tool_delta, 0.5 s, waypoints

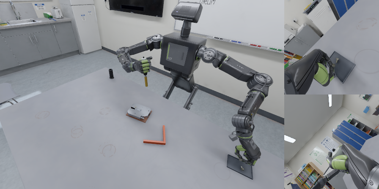R 79 315 710, 96 -28 -7, -15 -28 -95, 0, tips 36 64 103, 20 35 73, 6 34 73, -9 30 68, -20 29 64. L 536 682 315, -4 100 0, -58 -2 81, 0, tips 18 -38 105, 19 -52 107, 7 -45 62, -10 -43 56, -22 -42 51. Base. Camera 714, 1 63 78, 100 -2 0

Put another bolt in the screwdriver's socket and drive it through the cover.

R508487482500514489500t498510494i502507478m499508480r501513482l499510484 L509524391472520524500t502491495i503511492r500500500l501500500 B500500500
